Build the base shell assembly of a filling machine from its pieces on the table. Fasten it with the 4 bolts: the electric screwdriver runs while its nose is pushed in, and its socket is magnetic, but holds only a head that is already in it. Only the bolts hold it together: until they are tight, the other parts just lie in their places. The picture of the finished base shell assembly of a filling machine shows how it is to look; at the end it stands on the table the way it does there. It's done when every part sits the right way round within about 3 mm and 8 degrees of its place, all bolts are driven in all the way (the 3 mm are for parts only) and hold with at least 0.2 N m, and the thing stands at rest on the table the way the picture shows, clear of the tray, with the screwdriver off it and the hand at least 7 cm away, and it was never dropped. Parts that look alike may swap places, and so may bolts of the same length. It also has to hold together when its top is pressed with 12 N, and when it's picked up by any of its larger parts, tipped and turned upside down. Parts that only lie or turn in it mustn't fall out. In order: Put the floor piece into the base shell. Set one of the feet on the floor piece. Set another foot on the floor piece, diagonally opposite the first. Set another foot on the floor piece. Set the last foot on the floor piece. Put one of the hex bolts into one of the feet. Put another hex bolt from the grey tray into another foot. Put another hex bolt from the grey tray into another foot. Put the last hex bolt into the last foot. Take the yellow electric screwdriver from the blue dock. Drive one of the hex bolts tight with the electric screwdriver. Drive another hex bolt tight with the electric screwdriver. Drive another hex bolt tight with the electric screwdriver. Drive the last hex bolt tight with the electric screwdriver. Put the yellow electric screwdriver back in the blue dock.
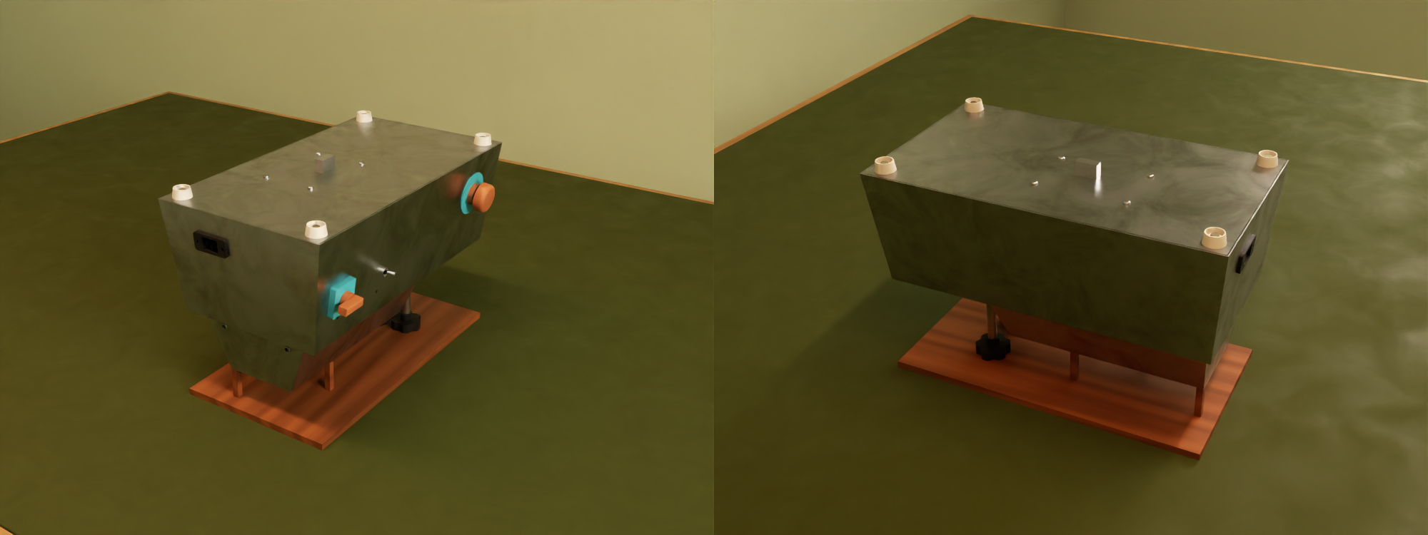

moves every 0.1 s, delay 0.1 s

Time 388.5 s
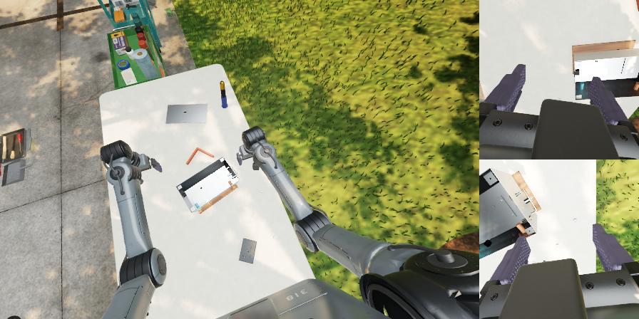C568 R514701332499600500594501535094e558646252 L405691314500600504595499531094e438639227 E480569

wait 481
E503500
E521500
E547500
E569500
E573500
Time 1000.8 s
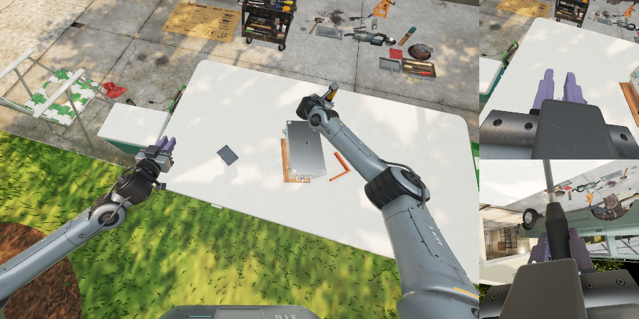C569 R596666379565554553432511572030e592609270 L440644327518539590598501480018e364609212 E500569

R498501501
hold
R498501501
R498501502
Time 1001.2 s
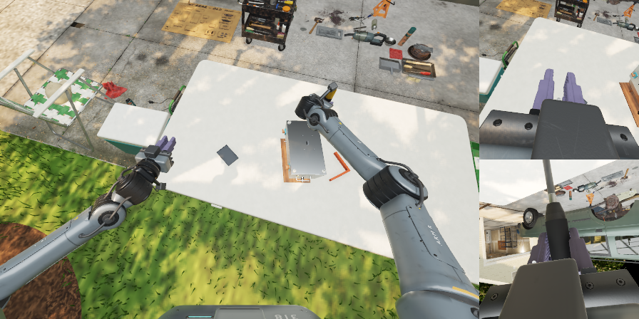C569 R596666380566554553432512572030e591609271 L440644327518539590598501480018e364609212 E500569

R498501502500499500500
R497501503499499499500
R496501504497500498500
R495501504497500497500
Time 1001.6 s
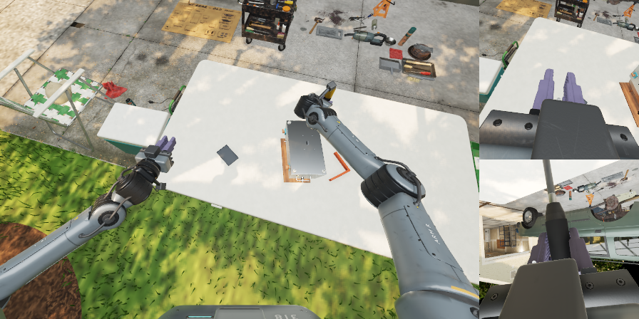C569 R595666380566553553432514572030e590609272 L440644327518539590598501480018e364609212 E500569

R496499504497500497500
R497499504497500498500
R498499503498500498500
R498499501499500499500
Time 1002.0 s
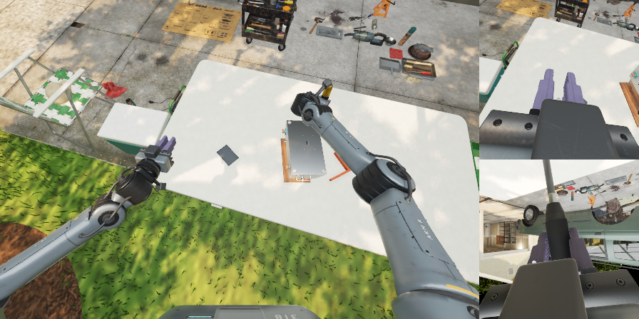C569 R594666382568553550432520571030e584608274 L440643327518539590598501480018e364609212 E500569

hold
hold
hold
hold
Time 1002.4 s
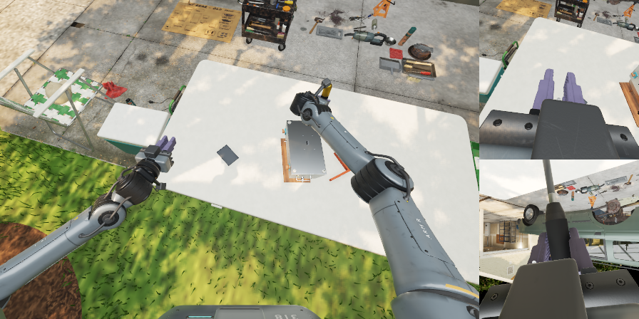C569 R593666382569553550432521571030e583607275 L440644327518539590598501480018e364609212 E500569

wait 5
R500500500
R500501500
hold
hold
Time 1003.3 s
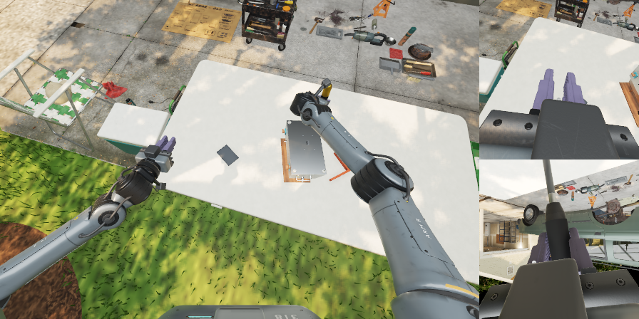C569 R593667382569553550432521571030e583608275 L440644327518539590598501480018e364609212 E500569

hold
hold
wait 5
R500499499
R503499497502500503500
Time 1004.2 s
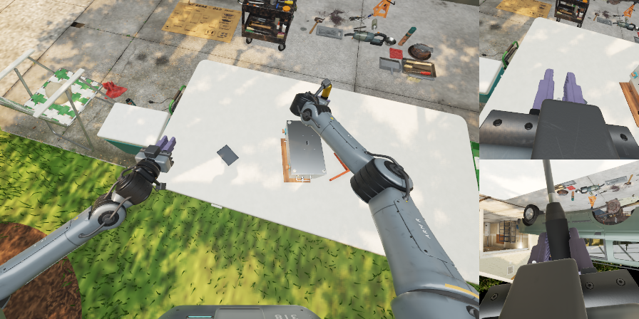C569 R593667382569553550432521571030e583608275 L440644327518539590598501480018e364609212 E500569

R506498494504500505500
R507499492506500506500
R507499492506501506500
R508499493505500506500
